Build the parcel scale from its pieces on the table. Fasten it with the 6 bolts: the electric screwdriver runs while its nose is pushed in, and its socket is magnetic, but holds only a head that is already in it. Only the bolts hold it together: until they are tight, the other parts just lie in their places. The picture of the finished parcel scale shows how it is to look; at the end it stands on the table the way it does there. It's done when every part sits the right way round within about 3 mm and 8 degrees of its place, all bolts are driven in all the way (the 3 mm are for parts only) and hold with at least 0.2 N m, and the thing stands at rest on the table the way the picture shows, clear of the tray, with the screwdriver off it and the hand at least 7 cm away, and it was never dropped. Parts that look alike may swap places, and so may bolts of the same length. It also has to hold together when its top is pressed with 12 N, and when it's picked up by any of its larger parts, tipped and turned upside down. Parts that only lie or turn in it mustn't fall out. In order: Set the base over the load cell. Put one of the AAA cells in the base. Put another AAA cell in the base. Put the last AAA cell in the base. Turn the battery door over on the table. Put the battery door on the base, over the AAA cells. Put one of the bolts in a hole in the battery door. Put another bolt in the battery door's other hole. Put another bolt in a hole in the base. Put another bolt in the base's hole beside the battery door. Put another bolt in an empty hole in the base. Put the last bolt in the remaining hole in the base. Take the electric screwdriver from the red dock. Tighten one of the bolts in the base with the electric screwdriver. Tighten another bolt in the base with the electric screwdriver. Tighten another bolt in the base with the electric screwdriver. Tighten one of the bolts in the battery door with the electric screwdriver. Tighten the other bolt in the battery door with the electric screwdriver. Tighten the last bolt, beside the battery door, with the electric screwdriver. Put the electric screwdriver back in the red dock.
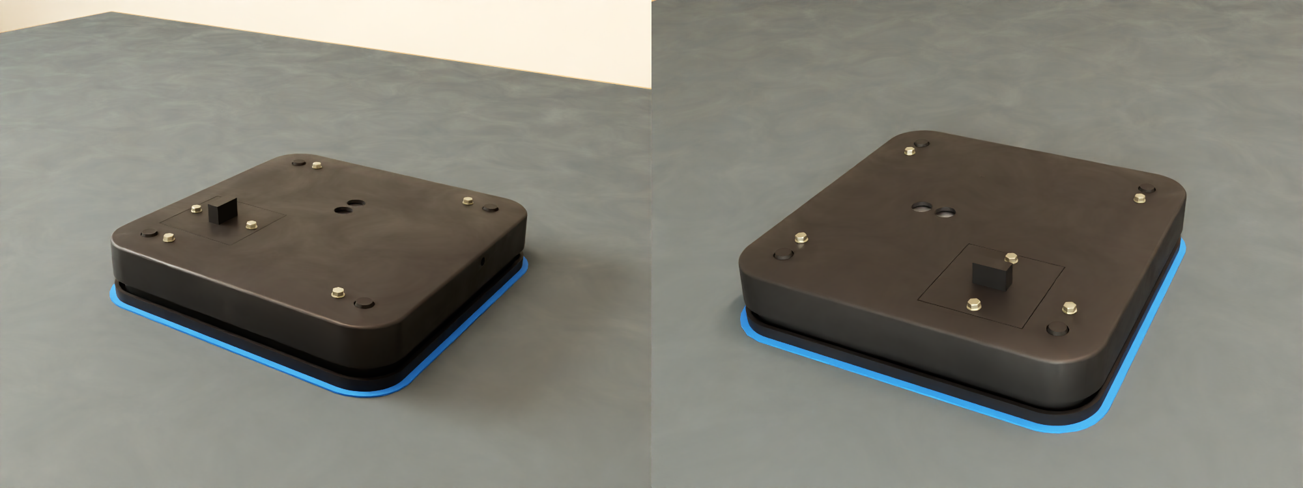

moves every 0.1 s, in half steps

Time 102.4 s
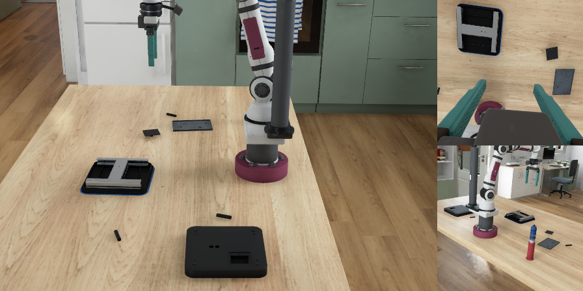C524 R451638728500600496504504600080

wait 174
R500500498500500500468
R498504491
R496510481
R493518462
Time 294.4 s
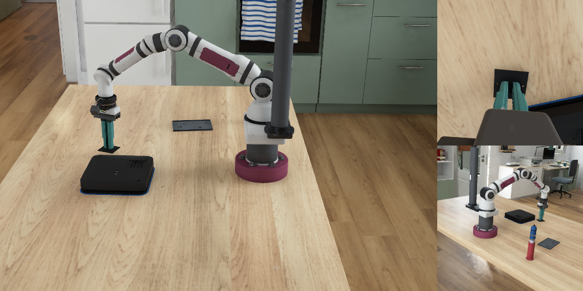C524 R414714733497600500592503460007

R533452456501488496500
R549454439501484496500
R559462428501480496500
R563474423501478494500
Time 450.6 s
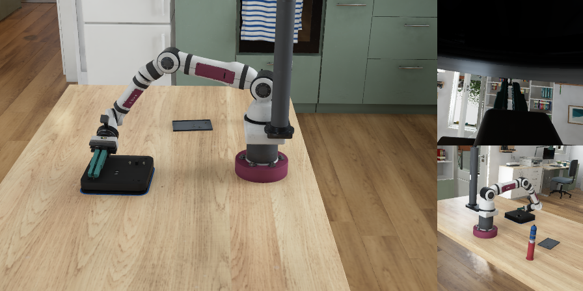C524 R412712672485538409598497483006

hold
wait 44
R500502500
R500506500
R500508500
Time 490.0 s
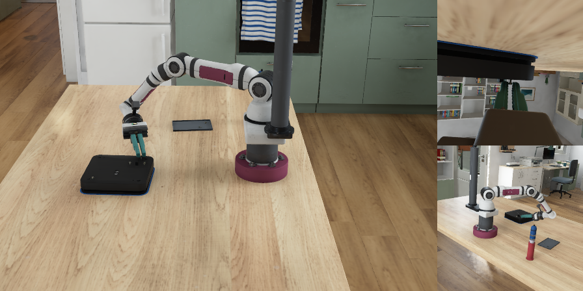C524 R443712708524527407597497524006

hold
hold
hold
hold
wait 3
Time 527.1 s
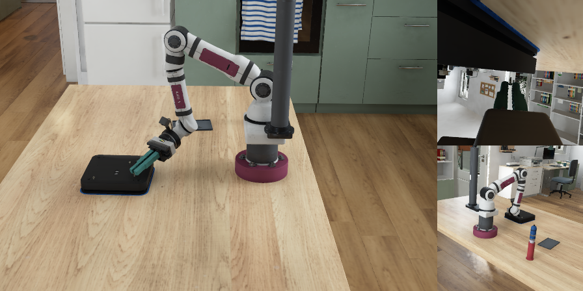C524 R443709671439529426576497436006

hold
hold
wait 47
R498502500
R498504500
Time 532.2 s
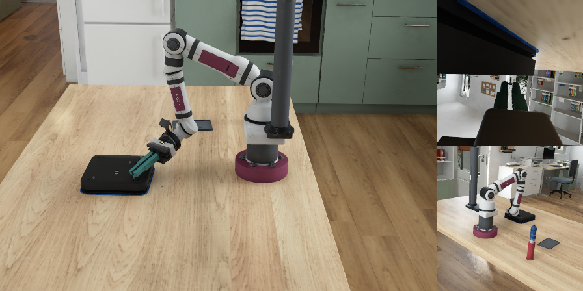C524 R443710670439528426576497435006

R498506500
R500506500
R500506500
R498504500
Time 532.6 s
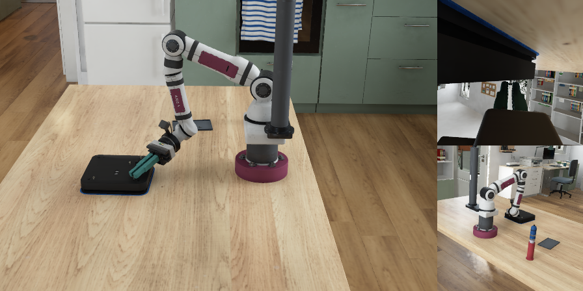C524 R443711670439528426576497435006

R498504500
hold
hold
R502500500
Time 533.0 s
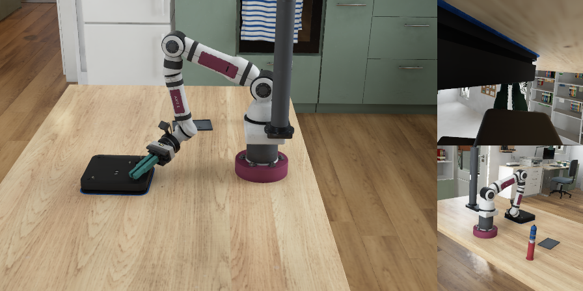C524 R442712670439528426576497435006

hold
R500502500
hold
hold
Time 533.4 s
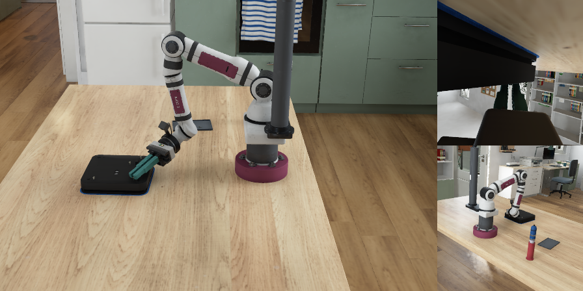C524 R443712670439528426576497435006

hold
hold
hold
hold
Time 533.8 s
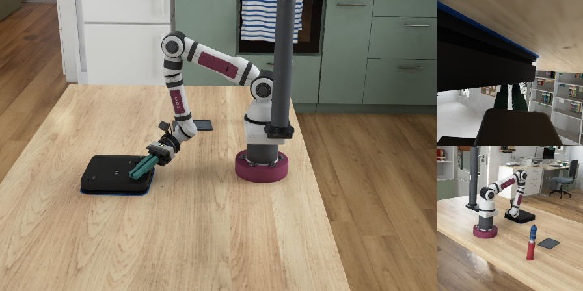C524 R443712670439528426576497435006

hold
hold
hold
hold
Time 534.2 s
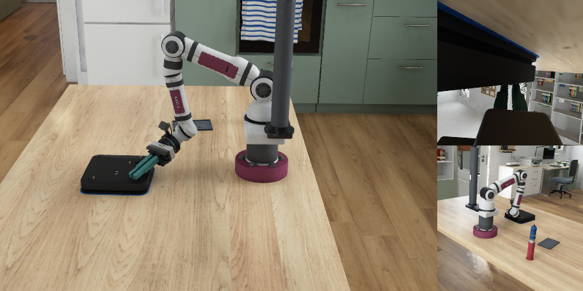C524 R443712670439528426576497435006

hold
hold
hold
hold
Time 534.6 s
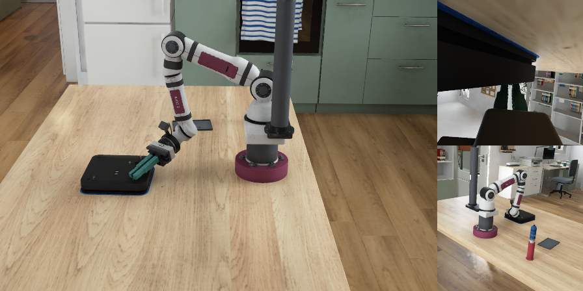C524 R443712670439528426576497435006

hold
hold
hold
hold
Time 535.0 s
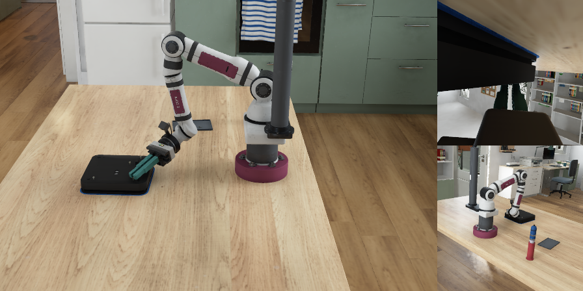C524 R443712670439528426576497435006

hold
hold
hold
hold
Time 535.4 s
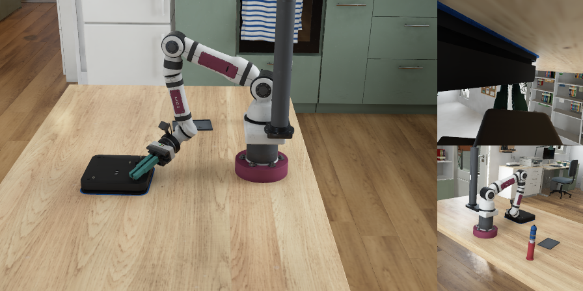C524 R443712670439528426576497435006

hold
hold
hold
hold
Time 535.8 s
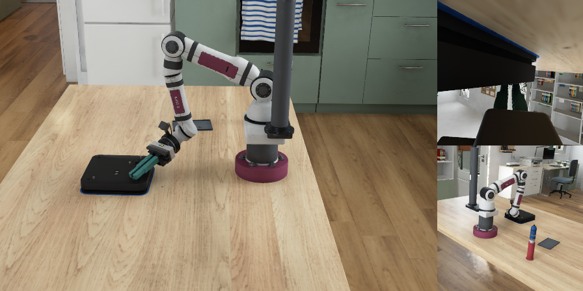C524 R443712670439528426576497435006

hold
hold
hold
hold
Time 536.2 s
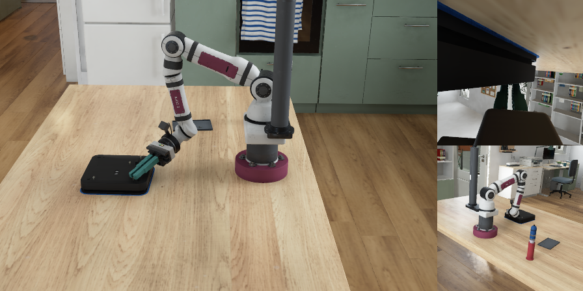C524 R443712670439528426576497435006

hold
hold
hold
hold
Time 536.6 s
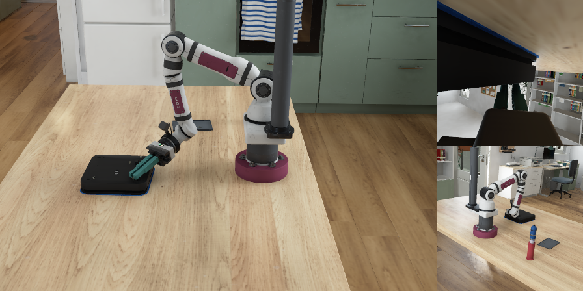C524 R443712670439528426576497435006

hold
hold
hold
hold
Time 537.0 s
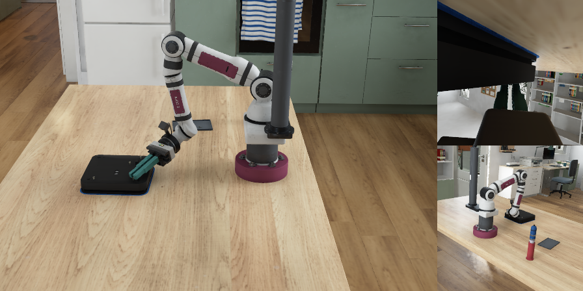C524 R443712670439528426576497435006

hold
hold
hold
hold
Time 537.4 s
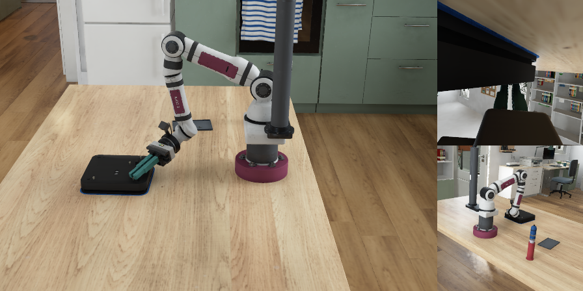C524 R443712670439528426576497435006

hold
hold
hold
hold
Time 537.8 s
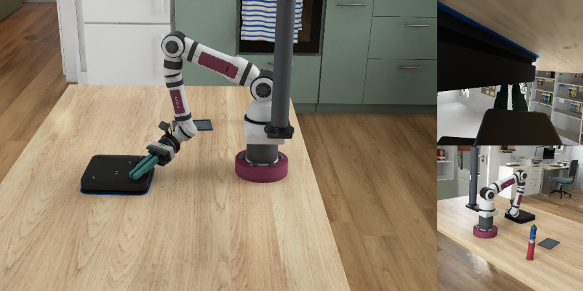C524 R443712670439528426576497435006

hold
hold
hold
hold
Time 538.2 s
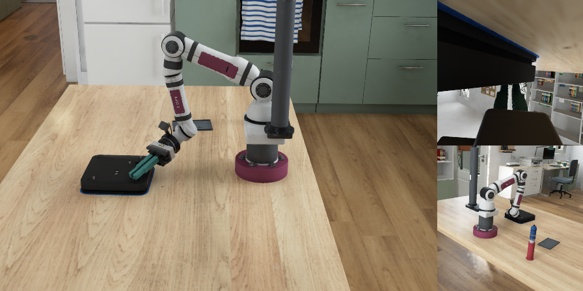C524 R443712670439528426576497435006

R500502500
R500506500
R500506500
R500504500
